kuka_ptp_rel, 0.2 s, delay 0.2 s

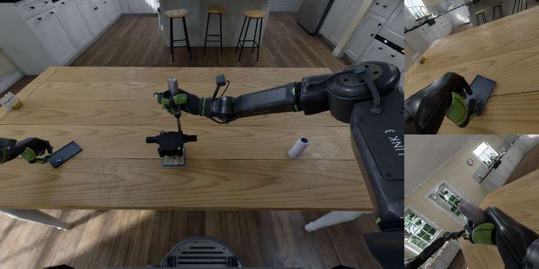R joints 97 16 -126 84 -111 -40 -65, 476 144 270, -50 87 -1, 87 50 6, 0, tips 35 65 101, 21 40 66, 5 39 66, -9 34 62, -22 33 59. L joints -1 79 -14 71 107 -35 -7, 444 591 42, 10 -29 -95, -95 -31 0, 2, tips 18 -35 107, 18 -60 108, 7 -43 75, -10 -41 66, -21 -39 60. Torso joints 383. Base. Head 0 50. Camera 99 3 587, 64 0 -77, 0 -100 0

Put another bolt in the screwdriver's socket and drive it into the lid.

R: PTP_REL {A1 -1.77, A2 0.30, A3 1.75, A4 -0.36, A5 -2.64, A6 0.88, A7 1.05}
L: PTP_REL {A1 0.75, A2 -0.72, A3 -0.28, A4 -0.55, A5 -0.48, A6 -0.34, A7 -0.31}
L: GRIP(1.9)
SET_torso({t1 2.3})
